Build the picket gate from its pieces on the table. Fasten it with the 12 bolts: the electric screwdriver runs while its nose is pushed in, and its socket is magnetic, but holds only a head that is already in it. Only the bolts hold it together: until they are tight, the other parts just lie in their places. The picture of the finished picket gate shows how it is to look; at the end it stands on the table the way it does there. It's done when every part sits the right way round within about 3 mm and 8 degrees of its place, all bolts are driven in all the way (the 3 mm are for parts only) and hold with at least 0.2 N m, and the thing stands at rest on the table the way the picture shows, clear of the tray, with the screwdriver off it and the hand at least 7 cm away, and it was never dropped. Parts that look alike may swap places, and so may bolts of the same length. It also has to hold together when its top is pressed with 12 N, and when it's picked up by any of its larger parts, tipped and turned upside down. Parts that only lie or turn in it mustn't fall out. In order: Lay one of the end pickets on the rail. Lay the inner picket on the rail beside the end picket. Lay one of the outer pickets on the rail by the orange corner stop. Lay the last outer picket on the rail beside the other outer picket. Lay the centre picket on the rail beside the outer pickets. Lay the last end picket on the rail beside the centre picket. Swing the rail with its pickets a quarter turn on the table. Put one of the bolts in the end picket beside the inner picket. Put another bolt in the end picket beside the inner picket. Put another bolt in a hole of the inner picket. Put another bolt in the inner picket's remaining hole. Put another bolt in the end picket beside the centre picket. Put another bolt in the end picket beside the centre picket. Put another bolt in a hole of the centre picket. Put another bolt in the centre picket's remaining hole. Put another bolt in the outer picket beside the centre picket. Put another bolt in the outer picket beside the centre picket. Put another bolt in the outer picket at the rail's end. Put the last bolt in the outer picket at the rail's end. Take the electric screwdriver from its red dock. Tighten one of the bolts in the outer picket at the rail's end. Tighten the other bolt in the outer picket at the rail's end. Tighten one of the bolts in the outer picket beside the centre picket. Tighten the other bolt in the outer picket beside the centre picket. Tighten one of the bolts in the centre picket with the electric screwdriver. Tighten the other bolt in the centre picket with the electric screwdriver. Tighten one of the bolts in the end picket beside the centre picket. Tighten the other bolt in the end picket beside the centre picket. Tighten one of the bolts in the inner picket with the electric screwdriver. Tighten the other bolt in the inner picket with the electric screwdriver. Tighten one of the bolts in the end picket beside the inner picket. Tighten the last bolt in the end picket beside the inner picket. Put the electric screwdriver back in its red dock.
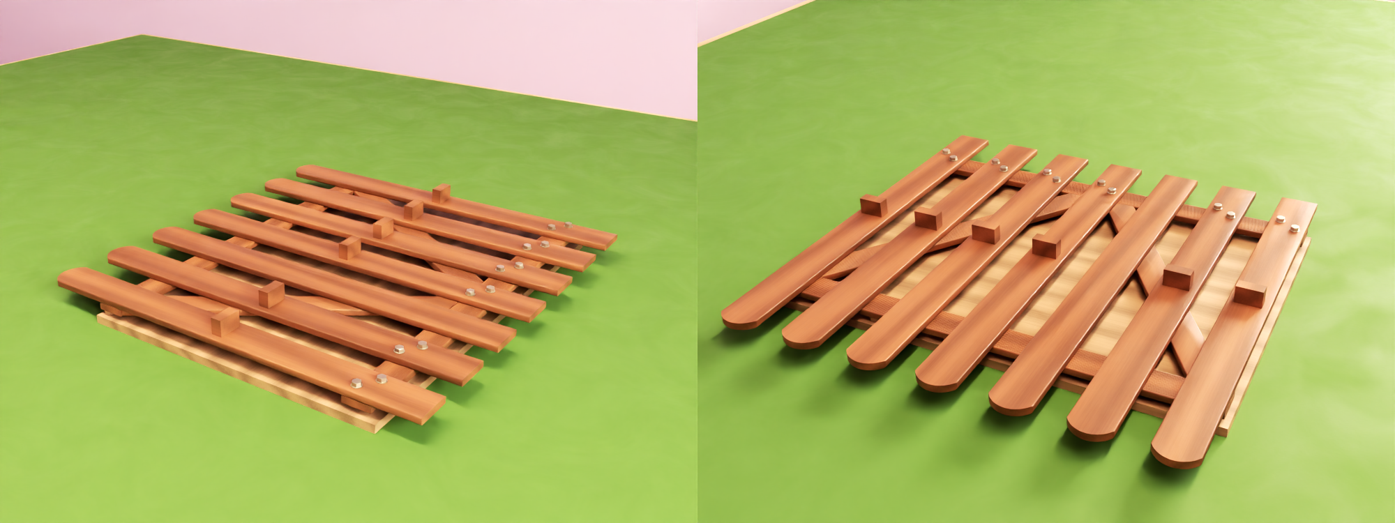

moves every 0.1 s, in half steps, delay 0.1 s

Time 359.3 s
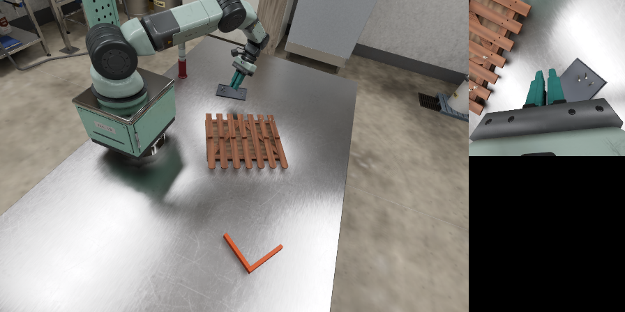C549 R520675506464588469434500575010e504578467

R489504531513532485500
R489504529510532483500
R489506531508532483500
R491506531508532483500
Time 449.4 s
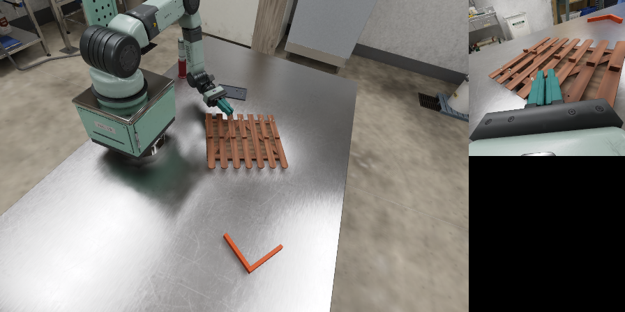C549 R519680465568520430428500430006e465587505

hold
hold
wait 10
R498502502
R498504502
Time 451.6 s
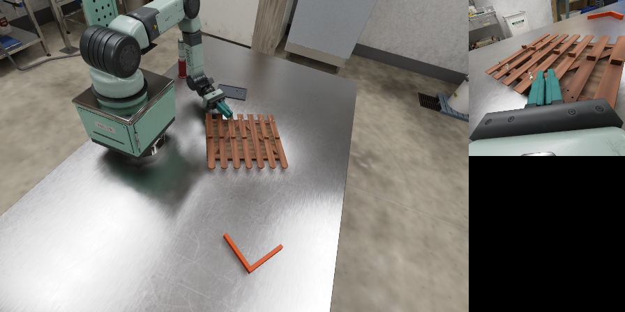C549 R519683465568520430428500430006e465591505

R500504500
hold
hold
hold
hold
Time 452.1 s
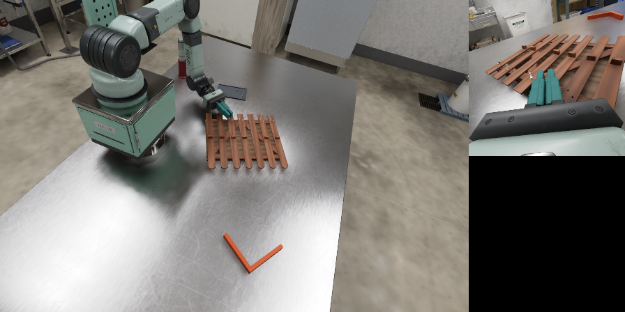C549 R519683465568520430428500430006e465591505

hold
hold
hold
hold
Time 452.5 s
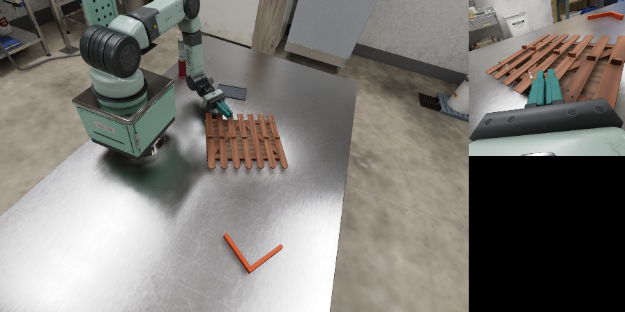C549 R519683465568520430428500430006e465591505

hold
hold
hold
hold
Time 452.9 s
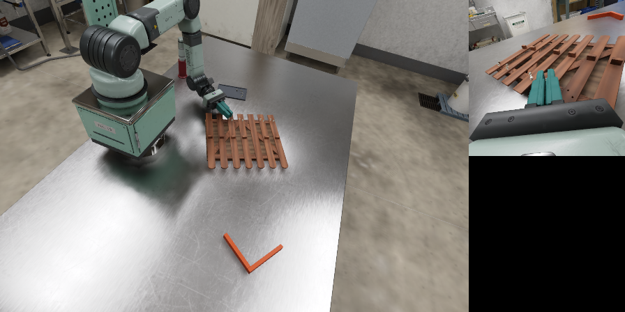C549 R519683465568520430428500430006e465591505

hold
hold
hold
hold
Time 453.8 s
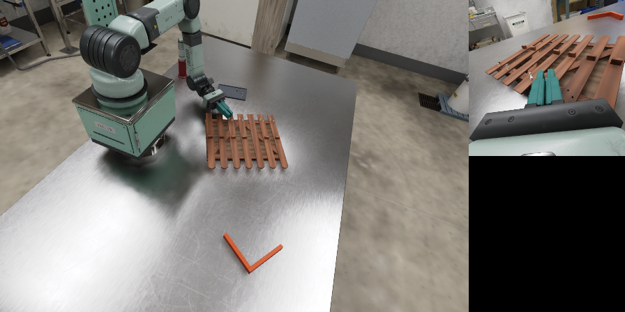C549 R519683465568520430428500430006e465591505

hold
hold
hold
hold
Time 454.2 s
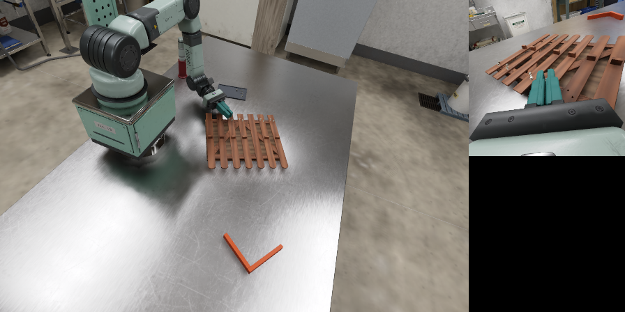C549 R519683465568520430428500430006e465591505

hold
R498504500
R500502502
hold
R502504502
R502504500
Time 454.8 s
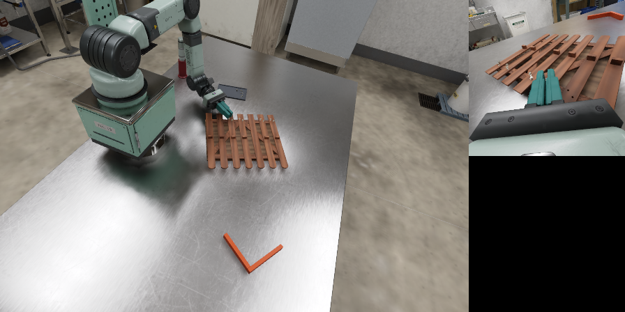C549 R519683465568520430428500430006e465591505

hold
R500502498
R500502496
R498502496
R496502498
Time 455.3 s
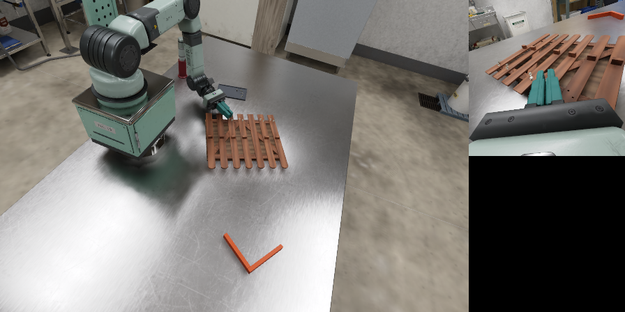C549 R519683465568520430428500430006e465591505

R498502498
R500504500
R500506500500500502500
R500504500500498502500
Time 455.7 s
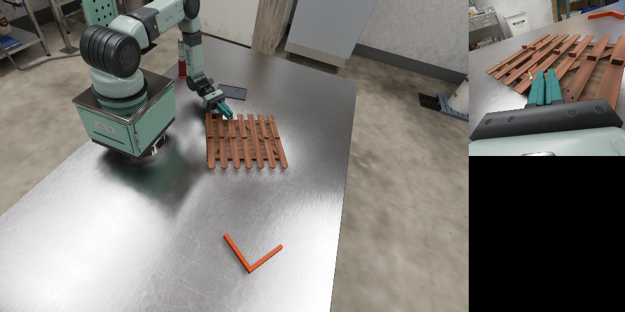C549 R519684465569520430429500430006e465591505

R500502500
R500502500500498500500
hold
R500502500
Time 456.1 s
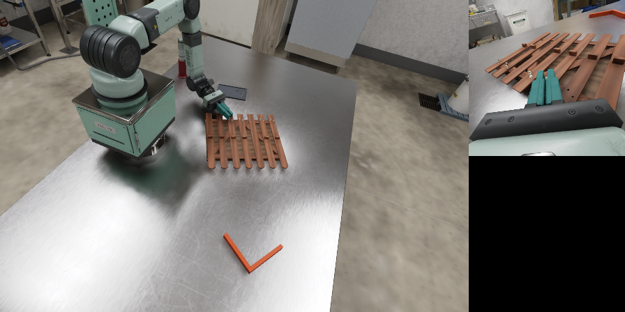C549 R519684465569520431429500429006e465592505

R500504500
R500504500
R500504500502500500500
hold
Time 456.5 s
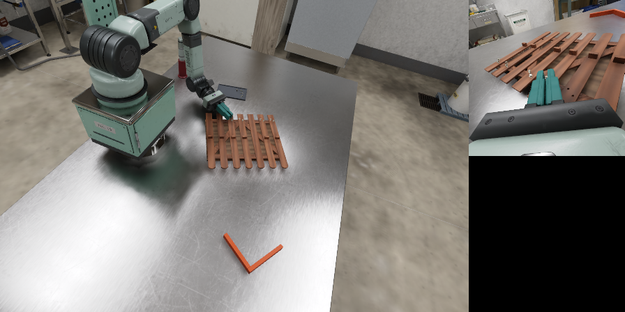C549 R519685465570520431430500429006e465593505

R500504500
hold
R500506500
hold
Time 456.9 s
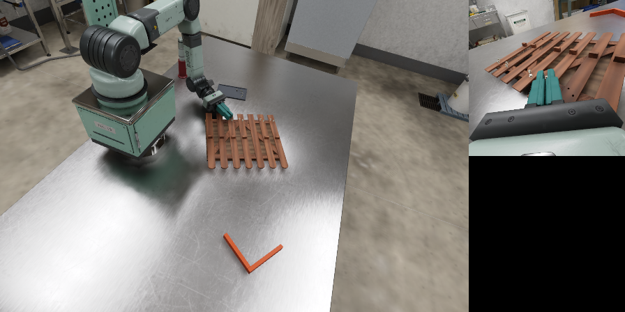C549 R519685465570520431430501429006e465593505

R500504500
hold
R498502500
R500500500500500500500
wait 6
R500500500500500500514
R500500500500500500506
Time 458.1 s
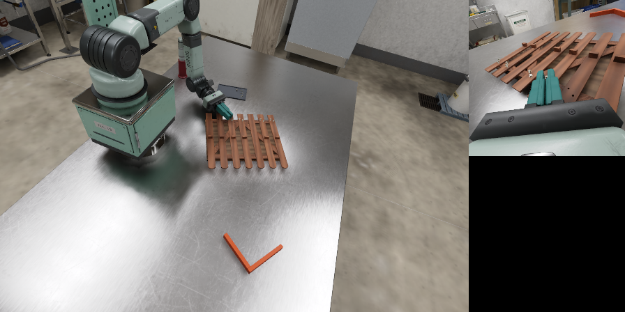C549 R519685465570520431430501429006e465593505

hold
hold
hold
hold
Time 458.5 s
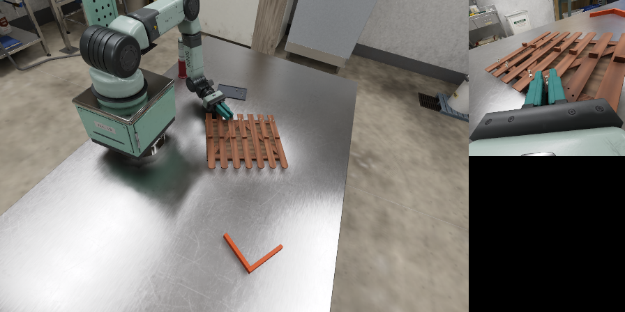C549 R519685465570520431430501429012e465593505

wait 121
R500496500
R500486500
R502478500500502500500
R502476504502506502500
R503476508504514504500
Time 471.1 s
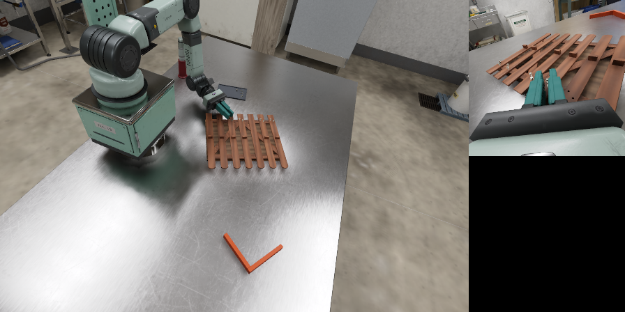C549 R519683465569520431429501429012e465590505

R501480514507524505500
R502486516509532507503
R502492518509534507500
R502492518511536507500
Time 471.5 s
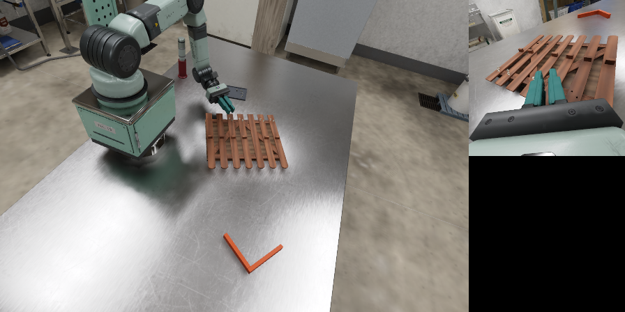C549 R519678467557526422419501441012e470584501

R502492518511536505495
R502492520513536505500
R502496520513536505500
R504494520513538505500
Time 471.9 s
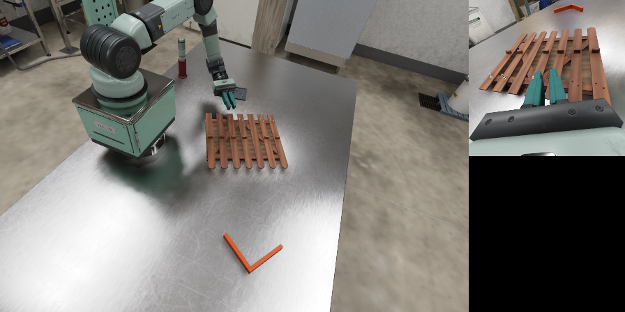C549 R520677471534534413407501464010e478583497

R504494518512538503500
R504494518512536501500
R504496520512536501500
R504498520512536501500
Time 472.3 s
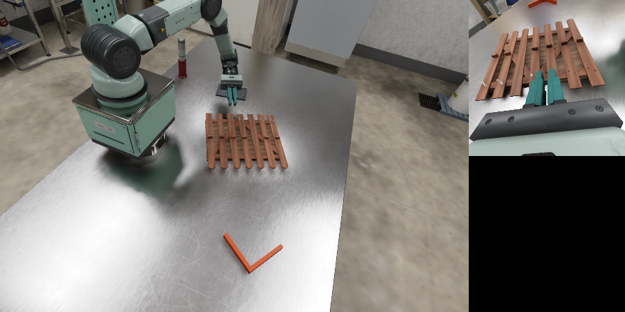C549 R520676476509543410400501490010e485584491

R504500520514536501500
R504498520514538499500
R504498520512536497500
R504498520512536497500
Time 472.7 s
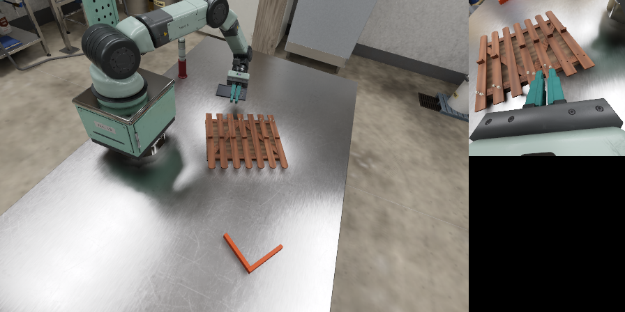C549 R521675480486552416401501517010e491587487

R502498520512536497500
R504498518512538495500
R502500520514538495500
R502500520513538493500
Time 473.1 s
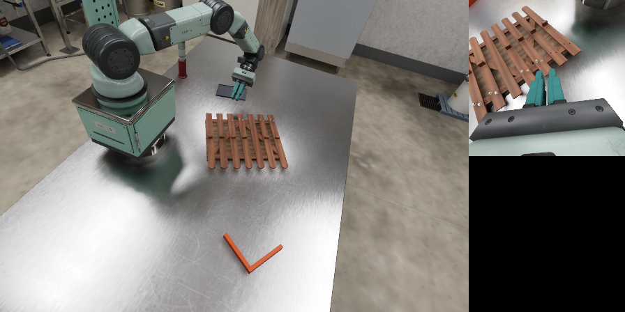C549 R522675484466559427409501542010e496590482

R504498520511536493500
R504498518509536493500
R502500520509536493500
R502502520509536491500
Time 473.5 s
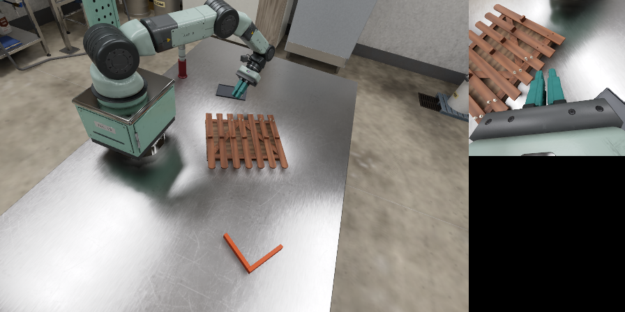C549 R523674488452567443424501565010e500589477

R504502520509538489500
R504500520509538489500
R504500520507536489500
R502500520507536489500
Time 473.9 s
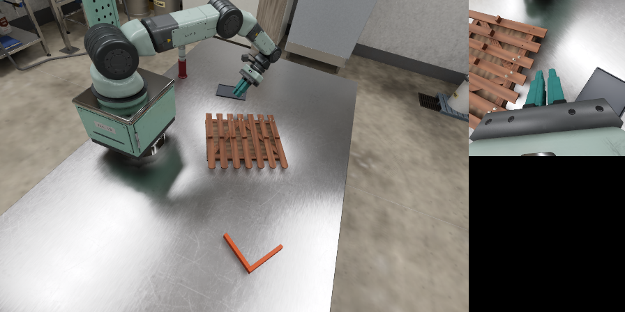C549 R523675492444574462444501583010e503586472

R502500520507536487500
R502500518505536487500
R504500518505538487500
R504500518505538487500
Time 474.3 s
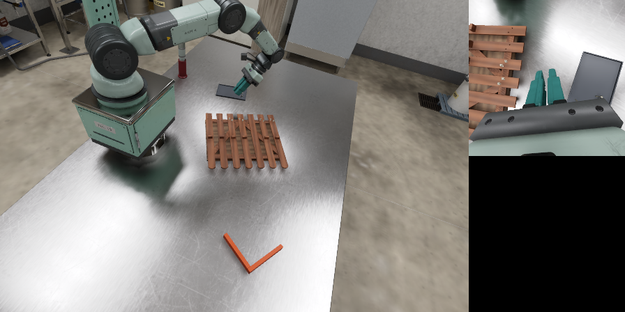C549 R523675496443580480468501595010e504580468

R504500518503536488500
R502502518501536488500
R504502522501536486500
R504502522501536486500
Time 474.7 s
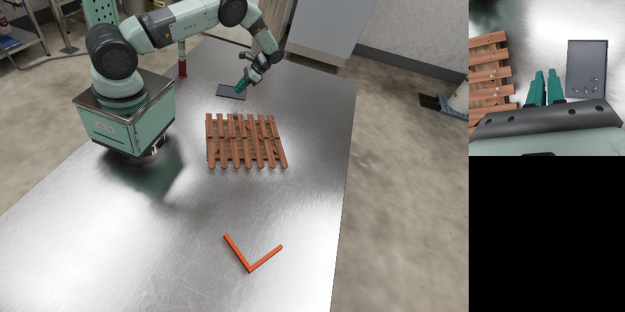C549 R524675500447585497494501600010e504574465

R502502522499536488500
R502500520499536488500
R502500520499536486500
R504502518497536486500
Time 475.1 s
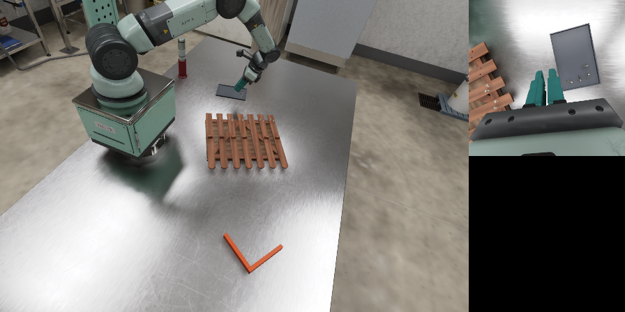C549 R525675505457590509521500598010e502567464

R504502520495536488500
R504502520495536488500
R504502520495536488500
R504504518493538489500
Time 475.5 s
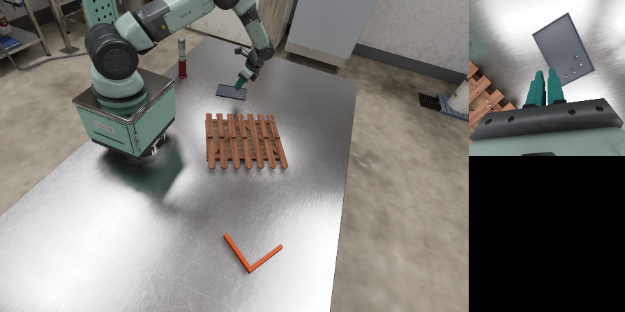C549 R525676509468593516546500589010e498562466

R502504520493536489500
R504504520493536489500
R504504522491536491500
R502504520489536491500
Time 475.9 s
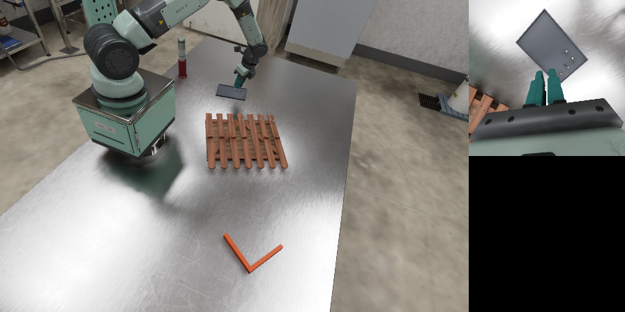C549 R526677513481596518568500573010e493559471

R502504522489536491500
R502506520489538491500
R502508520489536493500
R502508520489536493500
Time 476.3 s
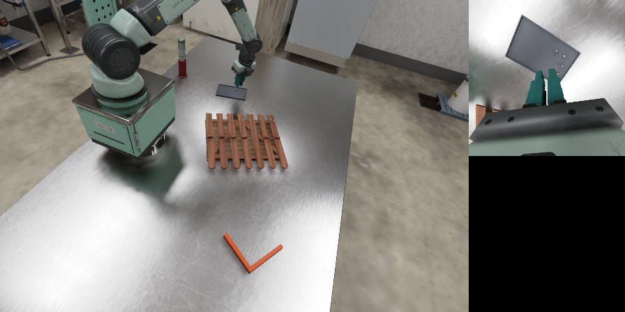C549 R527678517491599515585500553010e487559479

R502508518487536495500
R502508520487536495500
R502508522487534495500
R504510520490532497500
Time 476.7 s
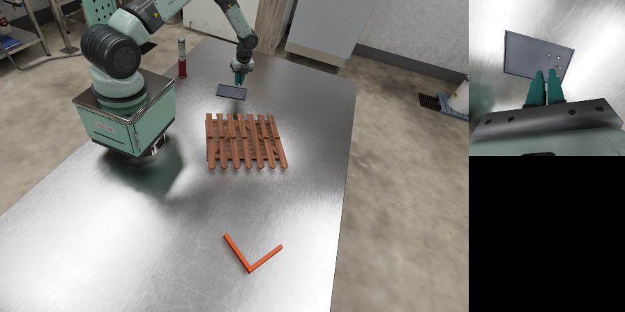C549 R527679521498600507596500529010e479562488

R503514514492526499500
R503518510494520499500
R499518506496512498500
R500516502
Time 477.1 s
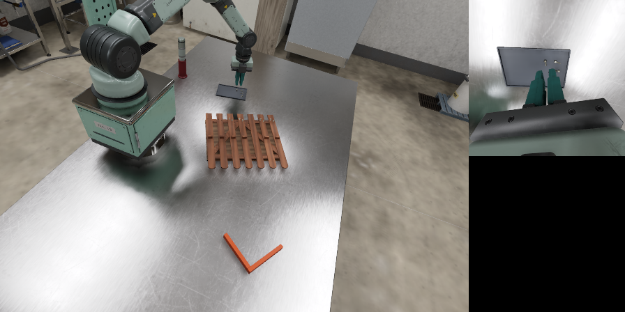C549 R528682525500600501600500509010e475569494

R500510500
hold
hold
R500500500
hold
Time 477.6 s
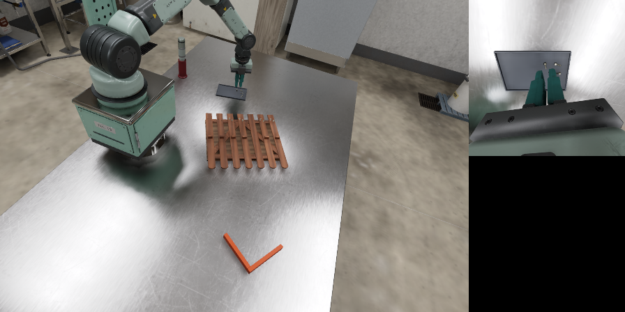C549 R528684525501600500600499507010e475570494

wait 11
R500506502
R498512504
R499518508
R499522514
R497526514
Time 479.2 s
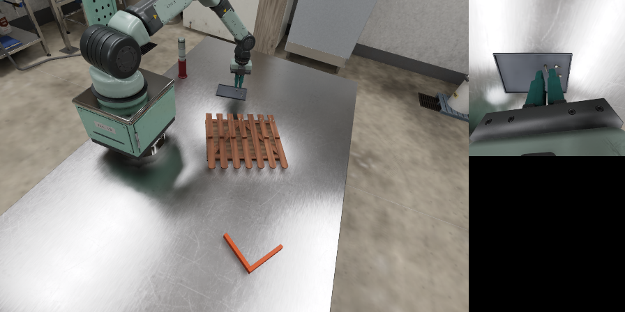C549 R528686526501600500600499507010e475572495

R497522510
R498518504
R500512502
hold
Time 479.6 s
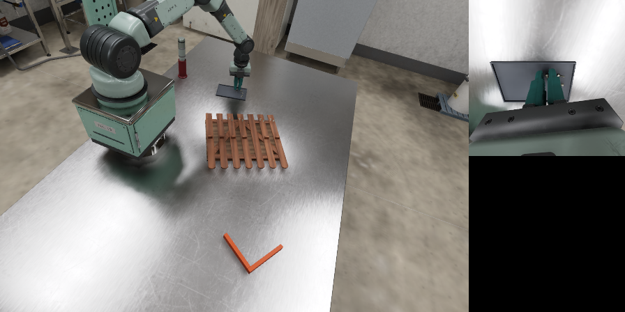C549 R527691528501600500600499507010e476577496

hold
hold
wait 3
R498504500498500500500
R498508498
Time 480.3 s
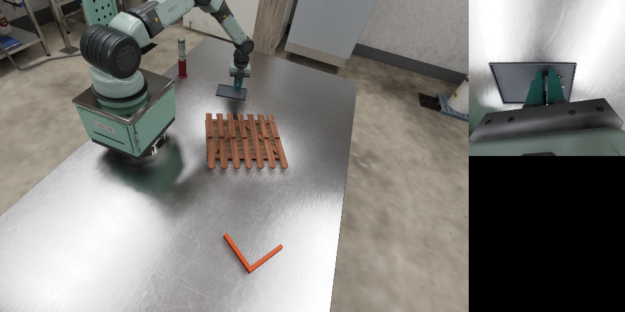C549 R527692528501600500600499507010e476577496

R500508498
R502506500
hold
R500502500
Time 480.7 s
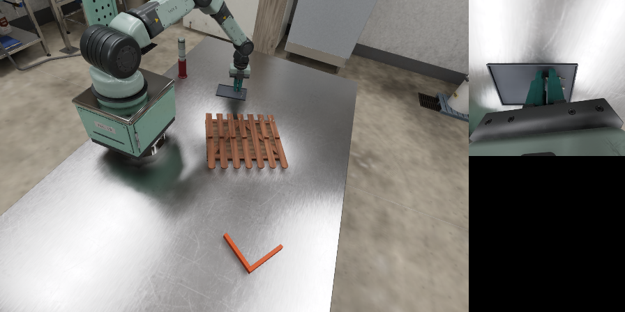C549 R527693528501600500600499507010e476579497

R500502500
R500504500
hold
R500500500
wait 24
R500500500500500500497
hold
hold
hold
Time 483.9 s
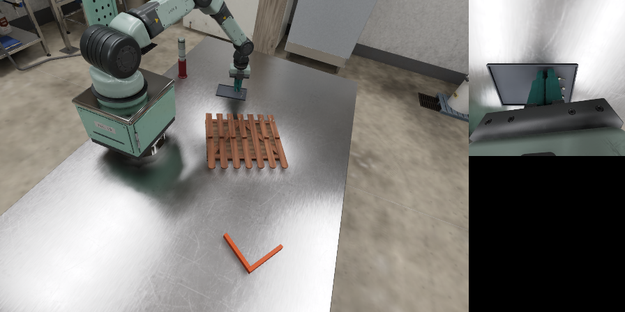C549 R527693528501600500600499507007e476579497

hold
R500500500500500500496
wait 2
R500500500500500500509
hold
